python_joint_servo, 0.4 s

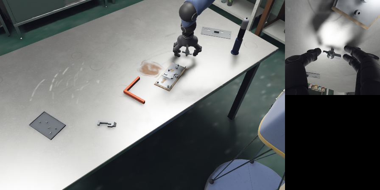R joints 107 18 -127 106 -73 -3 139, 744 -150 31, 14 -31 -94, 82 57 -6, 70, tips 0 -47 177, 15 45 178, -15 46 179. Torso joints 624. Base. Camera 95 848 997, 47 -45 -76, -70 -72 0
arm.servo_j([1.870, 0.311, -2.224, 1.856, -1.268, -0.053, 2.433])
arm.gripper.move(0.070)
arm.move_thumb(0.000, -0.047, 0.177)
arm.move_index(0.015, 0.045, 0.178)
arm.move_middle(-0.015, 0.046, 0.179)
torso.move(0.624)
base.move(0.000, 0.000, 0.000)

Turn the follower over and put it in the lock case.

arm.servo_j([1.870, 0.309, -2.224, 1.857, -1.270, -0.051, 2.434])
arm.gripper.move(0.064)
arm.move_thumb(0.000, -0.043, 0.177)
arm.move_index(0.015, 0.041, 0.178)
arm.move_middle(-0.015, 0.042, 0.179)
